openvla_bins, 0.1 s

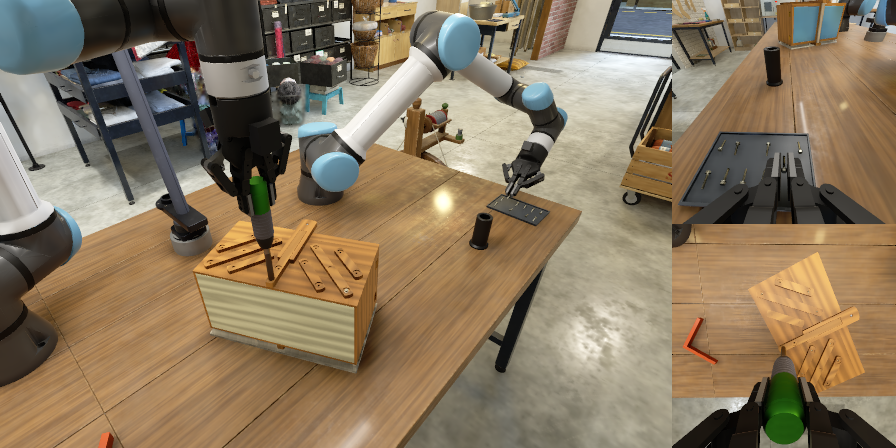R -115 -43 552, 3 82 58, 69 -43 58, 31. L 531 -107 1140, -56 80 -20, -73 -35 59, 6. Camera 619, -3 -82 -57

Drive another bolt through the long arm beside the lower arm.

128 123 124 128 128 128 63 118 126 120 126 135 124 15
